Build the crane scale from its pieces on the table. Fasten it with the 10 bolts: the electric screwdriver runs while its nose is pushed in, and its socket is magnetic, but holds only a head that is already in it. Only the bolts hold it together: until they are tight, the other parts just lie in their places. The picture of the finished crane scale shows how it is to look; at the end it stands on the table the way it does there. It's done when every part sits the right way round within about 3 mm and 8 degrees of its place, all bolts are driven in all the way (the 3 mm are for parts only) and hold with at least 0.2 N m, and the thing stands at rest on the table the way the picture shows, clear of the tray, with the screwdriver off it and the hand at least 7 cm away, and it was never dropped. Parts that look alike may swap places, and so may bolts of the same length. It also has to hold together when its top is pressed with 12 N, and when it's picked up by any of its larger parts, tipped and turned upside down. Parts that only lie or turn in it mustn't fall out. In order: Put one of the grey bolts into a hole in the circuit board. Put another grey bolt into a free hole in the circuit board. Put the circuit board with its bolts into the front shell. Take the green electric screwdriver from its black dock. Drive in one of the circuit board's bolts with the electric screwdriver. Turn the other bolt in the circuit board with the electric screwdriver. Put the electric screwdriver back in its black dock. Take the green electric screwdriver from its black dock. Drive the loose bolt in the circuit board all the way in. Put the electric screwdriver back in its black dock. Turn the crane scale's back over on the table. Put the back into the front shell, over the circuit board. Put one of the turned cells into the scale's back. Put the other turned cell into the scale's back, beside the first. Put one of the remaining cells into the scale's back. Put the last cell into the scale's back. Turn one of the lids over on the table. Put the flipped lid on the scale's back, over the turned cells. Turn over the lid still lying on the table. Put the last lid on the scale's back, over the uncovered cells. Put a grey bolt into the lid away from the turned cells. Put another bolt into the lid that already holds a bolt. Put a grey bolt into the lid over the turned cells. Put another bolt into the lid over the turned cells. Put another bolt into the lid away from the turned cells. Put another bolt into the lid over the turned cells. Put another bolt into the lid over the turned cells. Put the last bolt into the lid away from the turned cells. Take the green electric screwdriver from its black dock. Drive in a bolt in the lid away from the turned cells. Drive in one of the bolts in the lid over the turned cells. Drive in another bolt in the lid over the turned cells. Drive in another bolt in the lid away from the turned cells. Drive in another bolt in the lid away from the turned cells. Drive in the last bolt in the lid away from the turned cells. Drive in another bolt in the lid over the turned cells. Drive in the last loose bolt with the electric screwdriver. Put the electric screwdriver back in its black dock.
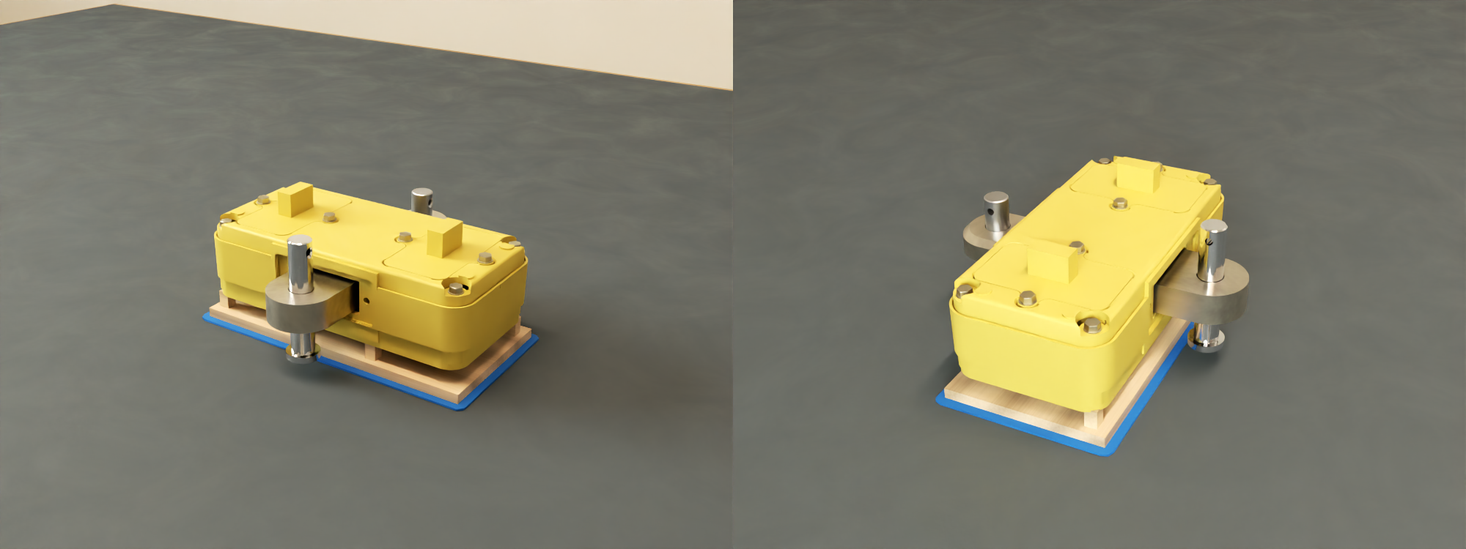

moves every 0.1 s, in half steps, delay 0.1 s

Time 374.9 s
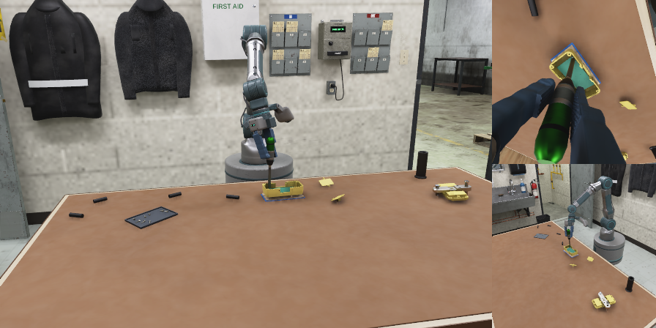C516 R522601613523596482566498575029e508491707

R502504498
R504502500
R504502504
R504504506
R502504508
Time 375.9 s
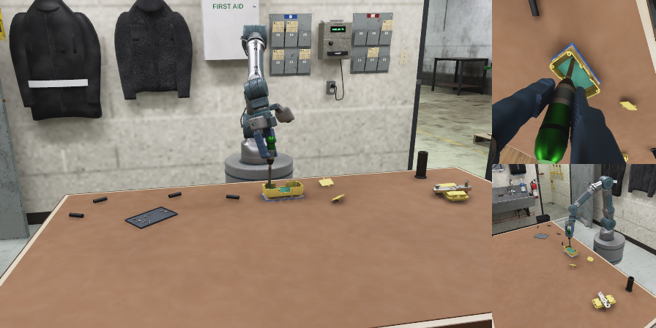C516 R522601614523595480566500575029e508491709

R492504500
R492504498
R494504496
R496504496
R500504494
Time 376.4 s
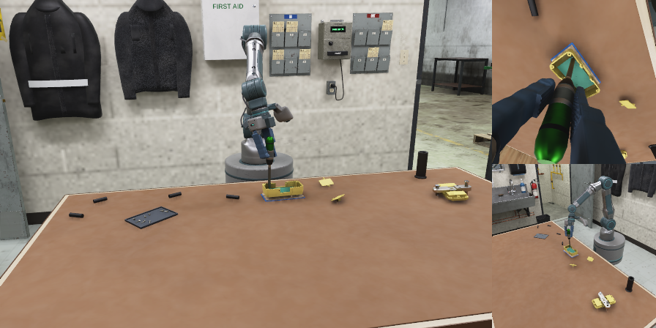C516 R521600613524595482566498575029e508491707

R502504496
R504502498
R506502500
R506502502
R506502506
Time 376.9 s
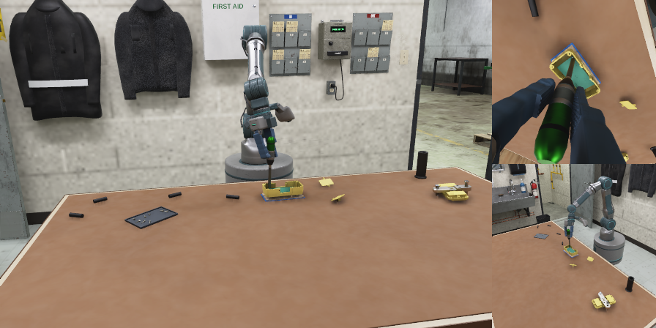C516 R522600613522596483566498575029e508491706

R502502508
R498502506
R494502502
R496504500
hold
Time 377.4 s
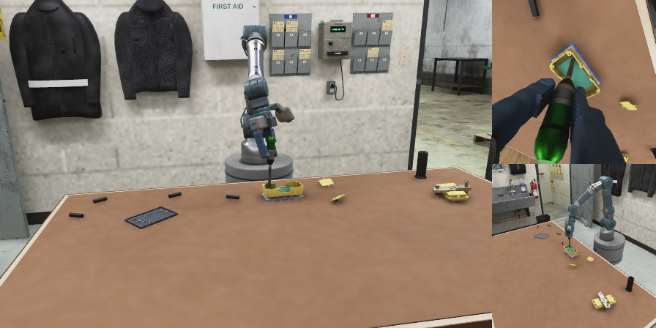C516 R522600613522596481566500575029e508491708

hold
hold
hold
hold
R498506502
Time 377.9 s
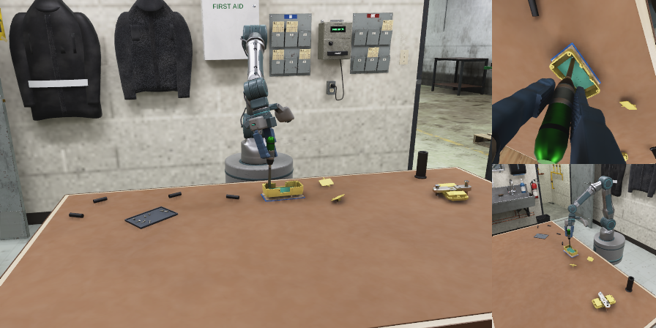C516 R522601613523596481566499575029e508491708

R498508502
hold
hold
R498508502
hold
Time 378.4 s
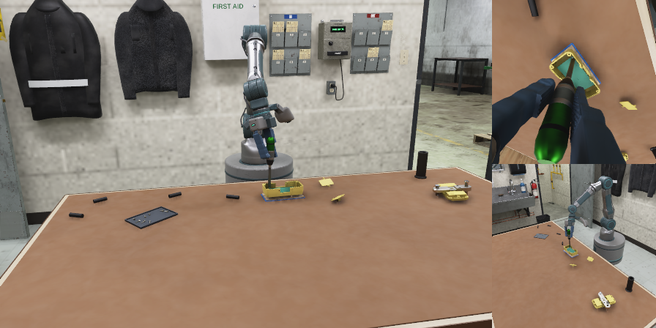C516 R522601613523595481566499575029e508491707

hold
hold
R500510500
hold
hold
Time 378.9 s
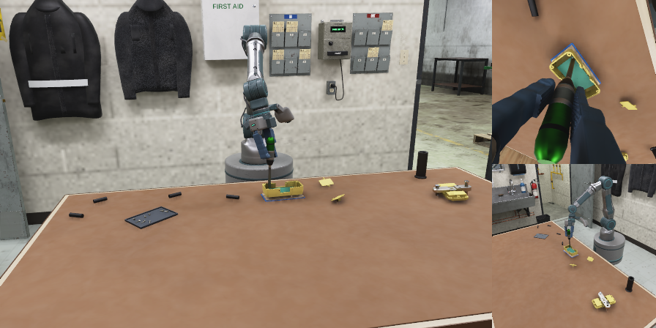C516 R522601613523596481566499575029e508491707

R498508502
hold
hold
hold
hold
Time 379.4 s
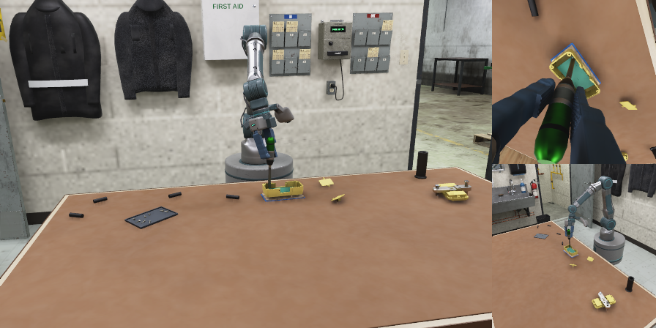C516 R522601613523595481566499575029e508491707

hold
hold
hold
hold
hold
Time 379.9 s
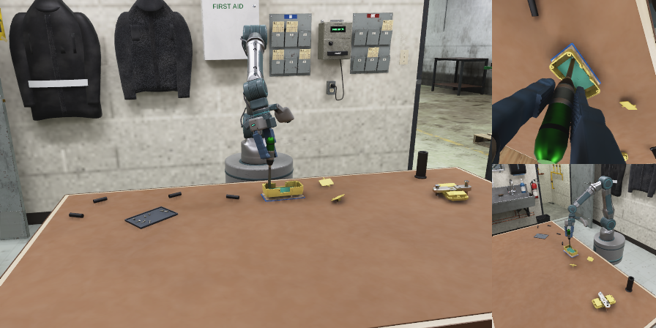C516 R522601613523595481566499575029e508491707

R498508500
R498506498
R496504496
R496504496
R498504496
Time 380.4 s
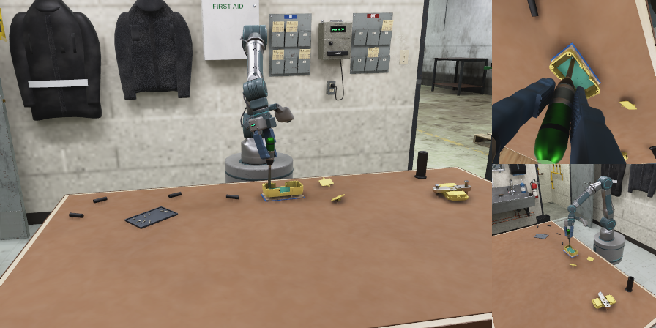C516 R522601613523596482566498575029e508491707

R502504496
R506502498
R506502502
R506502506
R504504508
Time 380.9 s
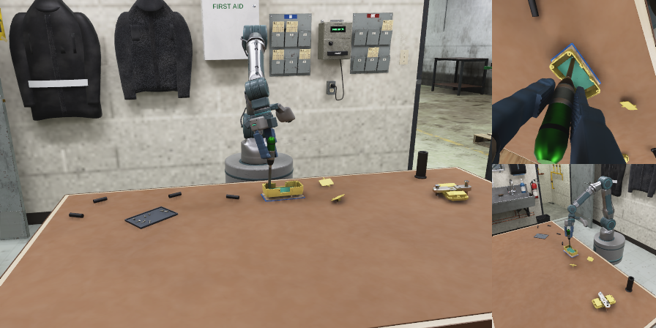C516 R522601613521596482566499575029e508491706

R502502508
R498502508
R496504508
R494504508
R492504506
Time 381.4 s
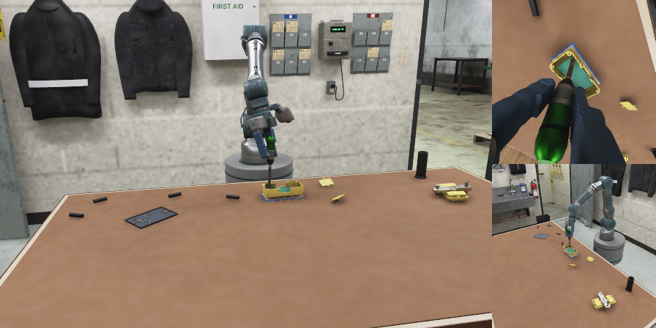C516 R522601614523595480566501575029e508491709

R490504501
R492504498
R494504496
R496504494
R498504494
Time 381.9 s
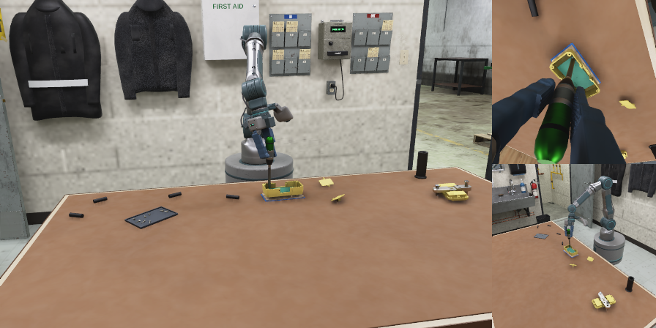C516 R521600613524595482566498575029e508491707

R502504494
R506504496
R508502498
R508502502
R506502506
